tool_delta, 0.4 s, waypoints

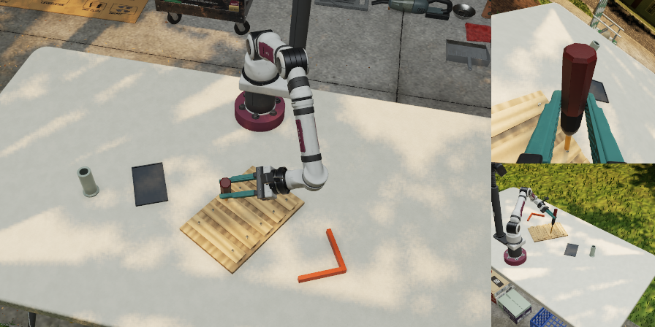R -47 1075 794, -91 39 13, -5 -41 91, 28. Camera 1241, 1 77 63, 100 -1 0

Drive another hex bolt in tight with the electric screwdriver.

R510505499501500503472
